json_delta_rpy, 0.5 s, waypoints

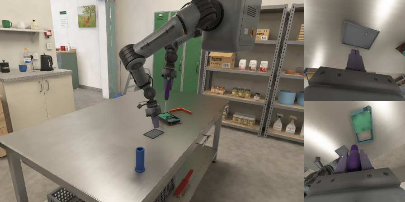R 382 -25 256, -4 16 -99, -36 -92 -13, 34. L 298 188 68, -23 -7 -97, 11 -99 5, 2. Base. Camera -387 1042 561, 62 -73 -29, -76 -65 3

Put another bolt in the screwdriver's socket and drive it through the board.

{"right": {"position": {"x": -26.3, "y": -2.0, "z": -4.6}, "rotation": {"roll": 11.1, "pitch": -2.2, "yaw": 18.0}, "grip": 0.26}, "left": {"position": {"x": -9.2, "y": -10.2, "z": 2.4}, "rotation": {"roll": -6.7, "pitch": -8.7, "yaw": -15.7}, "grip": 0.00}, "base": {"forward": -0.2, "left": 0.4, "turn_left": 0.0}}
